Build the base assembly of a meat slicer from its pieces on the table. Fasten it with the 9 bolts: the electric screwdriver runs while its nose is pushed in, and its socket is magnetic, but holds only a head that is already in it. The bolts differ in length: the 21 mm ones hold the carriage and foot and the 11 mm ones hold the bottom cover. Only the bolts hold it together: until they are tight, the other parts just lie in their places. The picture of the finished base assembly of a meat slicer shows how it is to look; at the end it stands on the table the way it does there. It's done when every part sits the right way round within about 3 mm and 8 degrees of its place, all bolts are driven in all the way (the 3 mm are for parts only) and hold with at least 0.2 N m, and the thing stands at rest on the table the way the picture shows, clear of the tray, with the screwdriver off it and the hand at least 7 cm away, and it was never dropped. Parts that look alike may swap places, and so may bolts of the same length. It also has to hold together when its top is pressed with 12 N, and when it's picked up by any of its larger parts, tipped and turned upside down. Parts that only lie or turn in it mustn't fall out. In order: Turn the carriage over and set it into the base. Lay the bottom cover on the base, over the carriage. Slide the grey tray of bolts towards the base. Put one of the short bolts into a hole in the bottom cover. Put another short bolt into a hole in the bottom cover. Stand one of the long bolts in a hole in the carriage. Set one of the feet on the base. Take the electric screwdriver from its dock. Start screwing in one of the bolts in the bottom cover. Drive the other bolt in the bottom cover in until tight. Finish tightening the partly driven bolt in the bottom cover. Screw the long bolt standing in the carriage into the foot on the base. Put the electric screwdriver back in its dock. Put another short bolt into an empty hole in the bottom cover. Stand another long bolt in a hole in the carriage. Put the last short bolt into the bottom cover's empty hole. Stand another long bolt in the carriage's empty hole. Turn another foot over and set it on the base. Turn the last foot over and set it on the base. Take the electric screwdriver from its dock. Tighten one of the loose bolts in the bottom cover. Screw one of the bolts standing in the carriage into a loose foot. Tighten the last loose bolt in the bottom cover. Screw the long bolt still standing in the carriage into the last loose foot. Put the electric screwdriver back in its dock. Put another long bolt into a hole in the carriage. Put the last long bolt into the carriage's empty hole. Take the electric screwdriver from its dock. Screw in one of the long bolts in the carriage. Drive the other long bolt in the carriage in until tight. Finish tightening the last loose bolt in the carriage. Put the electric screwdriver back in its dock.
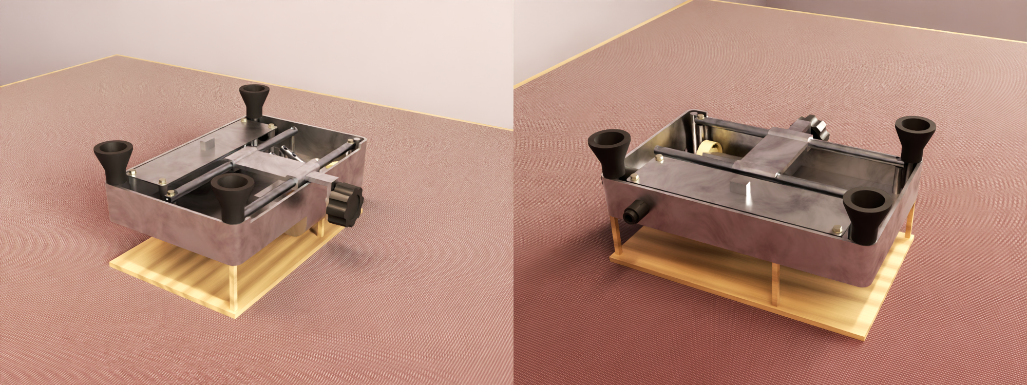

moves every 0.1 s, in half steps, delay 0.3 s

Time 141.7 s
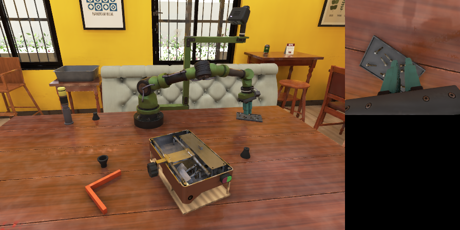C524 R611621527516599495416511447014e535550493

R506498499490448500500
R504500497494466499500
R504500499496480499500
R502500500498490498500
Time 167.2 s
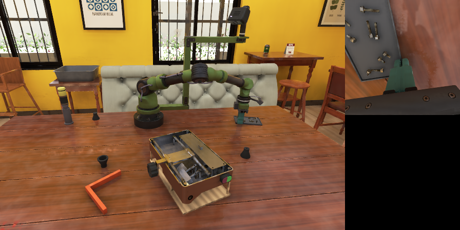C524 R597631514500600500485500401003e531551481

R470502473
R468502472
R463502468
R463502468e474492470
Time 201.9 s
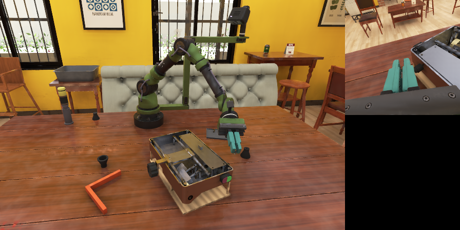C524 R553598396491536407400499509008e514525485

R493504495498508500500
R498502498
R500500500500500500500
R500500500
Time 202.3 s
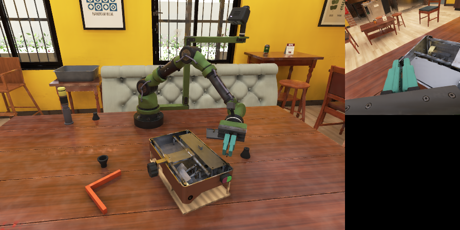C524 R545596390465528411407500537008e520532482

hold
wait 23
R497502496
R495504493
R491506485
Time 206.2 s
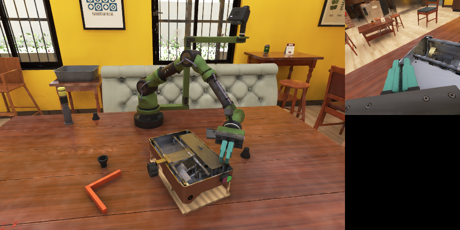C524 R542599385464528411408500538008e520535479

R500508502481500508500
R501510506477500508500
R503510506479500508500
R501510504489500504500
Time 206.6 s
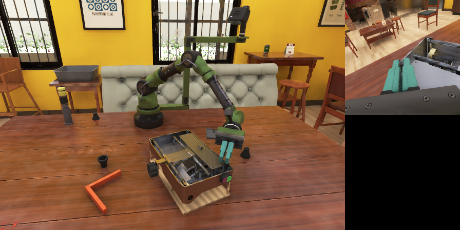C524 R542599385463522410407500538008e521536480

R500512502
R500512502502500500500
hold
hold
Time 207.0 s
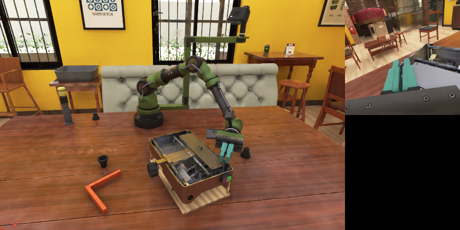C524 R542599386462507408407501538008e526542482

R500512500506500499500
R498508500509500496500
R498506498515500493500
R496500499521500492500
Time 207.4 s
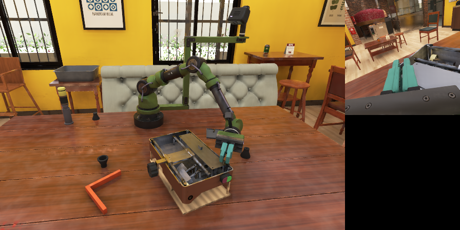C524 R542599386462507408407500538008e527542482

R496494499523500492500
R500490498519500492500
R502492498513500493500
R502496500507500497500
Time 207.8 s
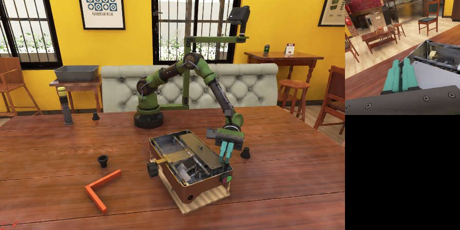C524 R542599385463519409407500538008e523538481

R498498500502500500500
hold
hold
hold
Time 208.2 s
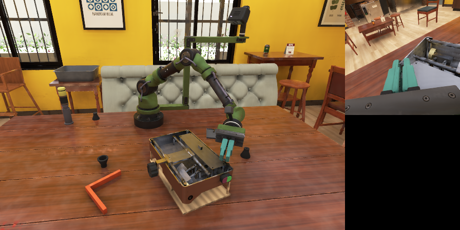C524 R542598385464529411407501538008e519534480

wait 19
R500502500
R500506498
R500508498
R500508500
R500508500
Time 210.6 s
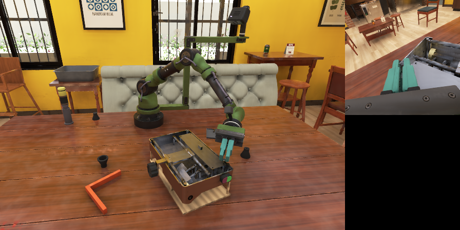C524 R542598385464528411407501538008e519534480

R500508500
R500508500
hold
R502508498
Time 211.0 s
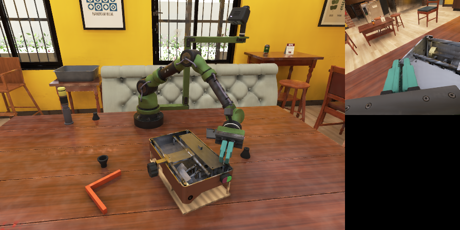C524 R542599385464528411407501538008e520535480

hold
R499508496
R497508496
R496508499
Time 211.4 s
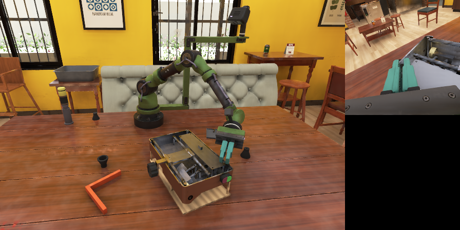C524 R542599385464527411407501538008e520535480

R494508501
hold
R496508503498502502500
R499508504494502503500
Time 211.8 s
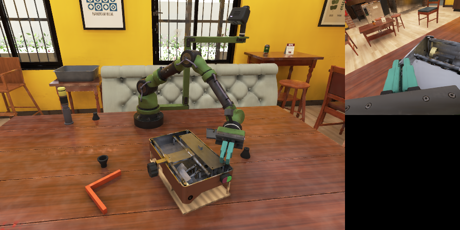C524 R542600385464527411407501537008e520535479

R501506506489500506500
R503508506483500507500
R503508506479500508500
R503510506483500507500
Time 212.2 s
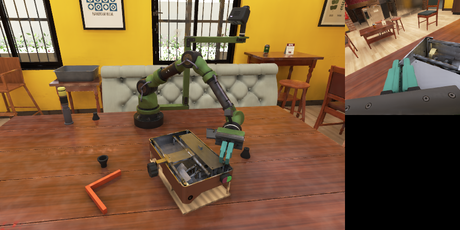C524 R542599385463523410407501538008e521536480

hold
hold
R500510502
hold
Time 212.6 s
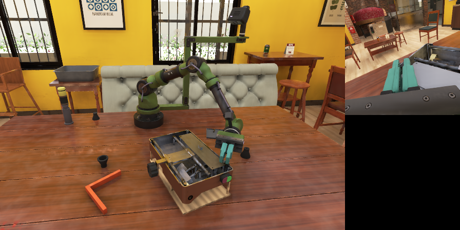C524 R542599386462507408408500538008e526542482

hold
R500508502506500497500
R500506502511500496500
R500502500517500495500
R498496498523500492500
R498492498522500490500
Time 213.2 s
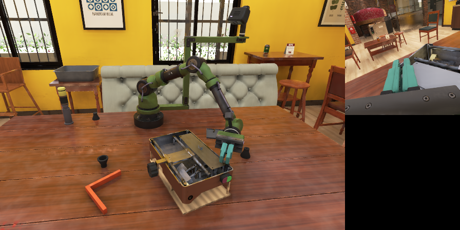C524 R542599385462508408408501538008e526542482

R500490498517500493500
R500494498509500496500
hold
hold
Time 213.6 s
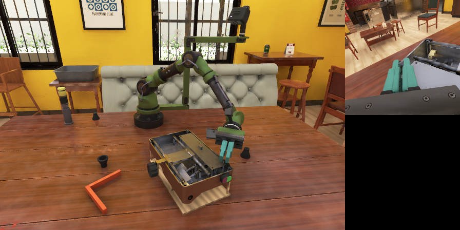C524 R542598385463524410408501538008e521536480

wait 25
R500502500
R502504500
R502504500
R502504500
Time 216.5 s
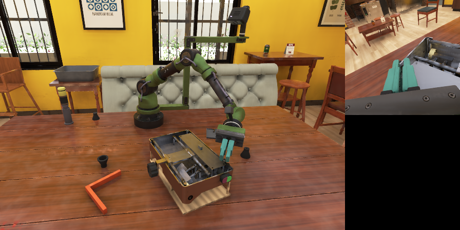C524 R542598385464528411407501538008e520534480

R502506500
R500508500
R500508500
R500506500
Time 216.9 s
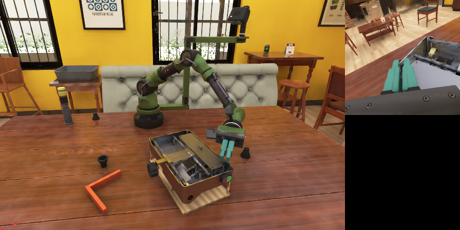C524 R542599385464528411408501538008e520535480

R502506500
R502506498
R501506496
R499506496
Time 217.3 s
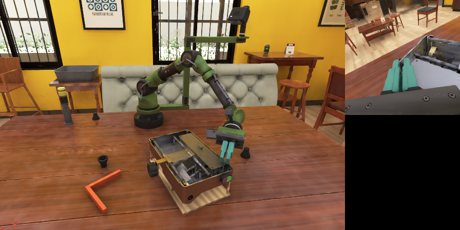C524 R542600385464528411408501538008e521535480

R497506496
R495506497
R494506499
R494506501
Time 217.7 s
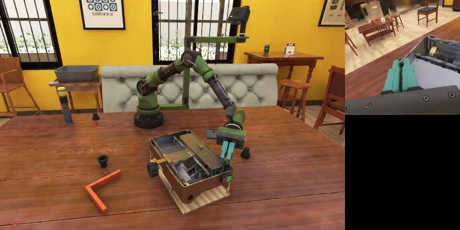C524 R543600385464528411408501538008e521536479

R498504502498500502500
R499502504494500503500
R503504504487500505500
R505504505481500508500
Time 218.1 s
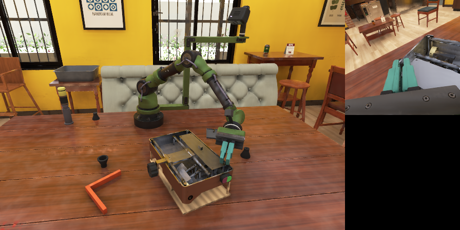C524 R542600384464528411407501538008e521535479

R505506505479500508500
R505506505483500507500
R503506504493500503500
R503508504
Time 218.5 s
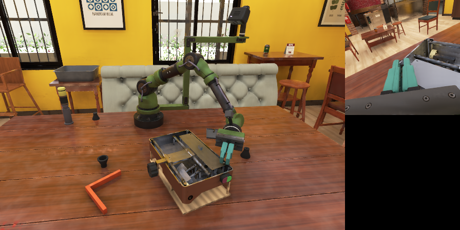C524 R542600385463517409407500538008e524539481

hold
hold
hold
R502506502
R502504502509500496500
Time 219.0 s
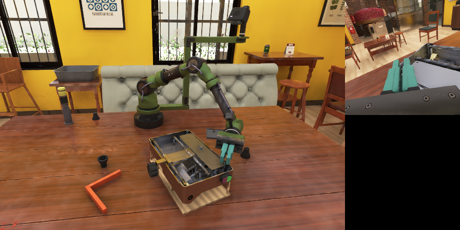C524 R543600385462507408408500538008e527543482

R500500500517500493500
R498494498522500490500
R497488496521500492500
R497488496517500493500
R500494498511500496500
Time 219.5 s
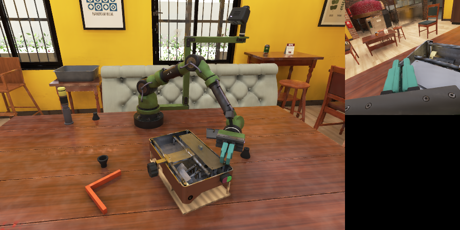C524 R543600385462517409408500538008e525540481

hold
hold
hold
hold
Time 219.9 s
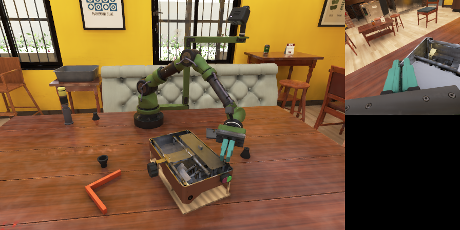C524 R542598385463528411408500538008e520534480

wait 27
R498500500
R496502501
R496504501
R496504501
R498506500
R498506500
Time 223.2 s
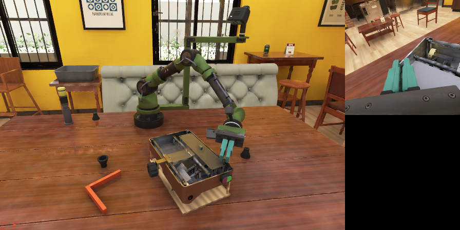C524 R542598385463528411408500538008e520534480

R500508500
R500508500
R500506500
R502504498
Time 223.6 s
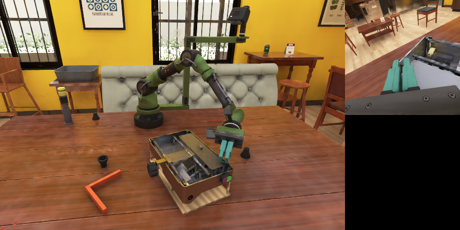C524 R541599385463528411408500538008e520534480

hold
R499506496
hold
R498506498
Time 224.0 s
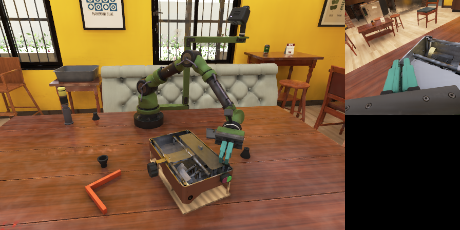C524 R542600385463528411408500538008e521535480

R496506499
R496506501
R496506503500500500500
R497506505498500500500
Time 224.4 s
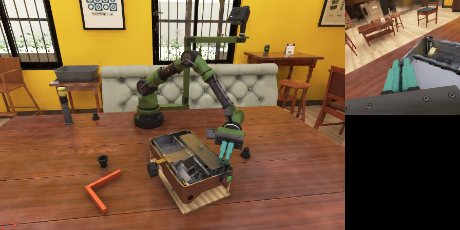C524 R542600384464527411408500538008e521535480

R499506506493500503500
R503506506485500507500
R505506507481500508500e521528502
R503508507481500508500
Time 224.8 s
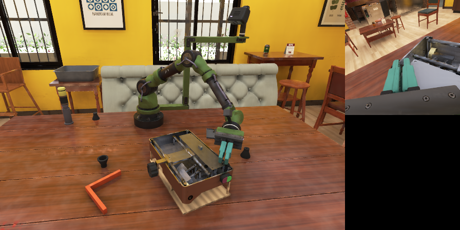C524 R541600385464525410407501538008e521535480

R503508507487500507500
hold
hold
hold
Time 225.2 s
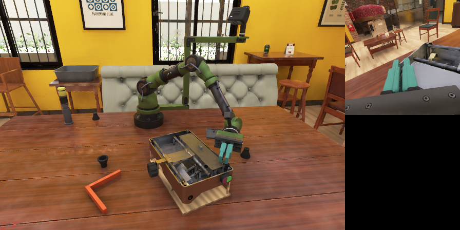C524 R542599386462508408407500538008e525541481

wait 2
R502506502507500497500
R500504502511500494500
R500498500519500492500
R499492496525500491500
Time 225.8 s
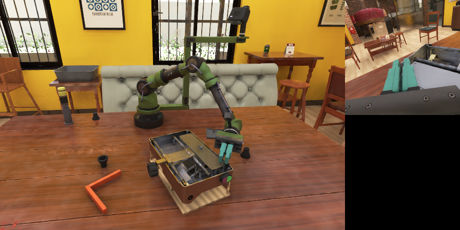C524 R542599386462507408407500538008e526542481

R497490496521500492500
R497492496513500493500
R500494498507500497500
hold
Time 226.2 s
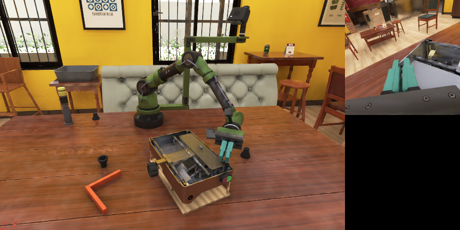C524 R542598385463523410408500538008e522536480

hold
R500500500
hold
hold
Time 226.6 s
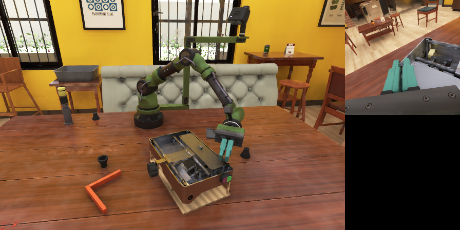C524 R541598385464528411407500538008e519533480

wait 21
R502502500
R504504501
R505506503
R502506502
R500506500
R500506500
R500508500
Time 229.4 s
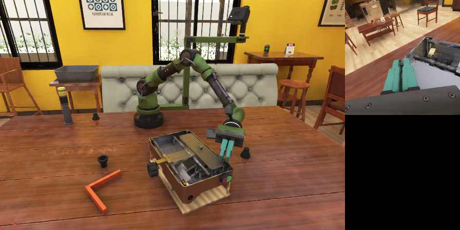C524 R542598385464528411408500538008e519534480

R500506500
R502504498
hold
R499504496
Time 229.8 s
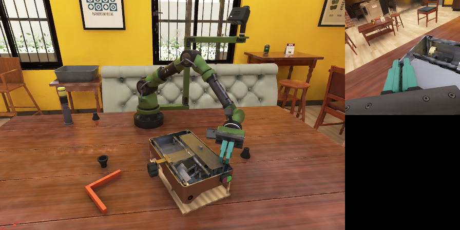C524 R542600385464528411407500538008e520535479

R497504496
hold
R496502501
hold
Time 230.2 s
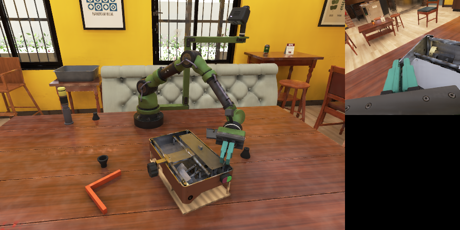C524 R542600385464528411407500538008e520536479

R496502503500500500500
R497502505498500500500
R501502506493500503500
R503502506485500507500
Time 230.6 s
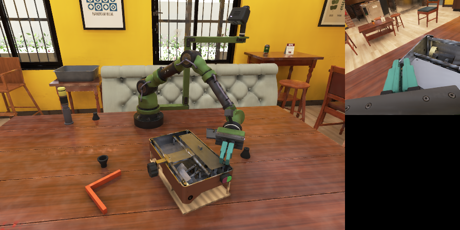C524 R542600385464528411407500538008e520535479

R505504507481500508500
R505504507479500508500
R505504507483500507500
hold
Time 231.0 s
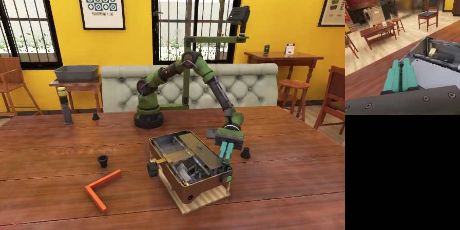C524 R542600385463521409407500538008e522537480

R503506504
hold
hold
hold
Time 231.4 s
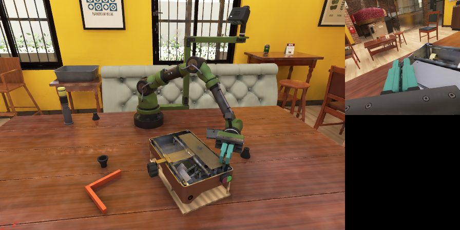C524 R542600386462507408407500538008e527542482

R502504502506500497500
R502502500511500494500
R500496498519500492500
R497488496523500492500
R497488496521500492500
R497492496515500493500
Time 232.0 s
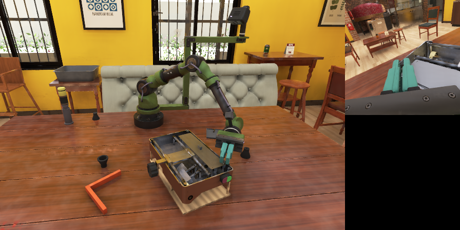C524 R543600386462514408408500538008e526541481

R500494498507500497500
hold
hold
hold
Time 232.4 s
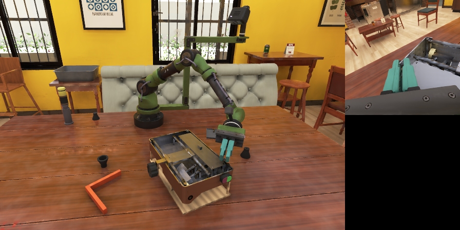C524 R542598385464528411408501538008e520534480

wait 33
R498502498
R498504498
R498504498
R498504498
R498506498
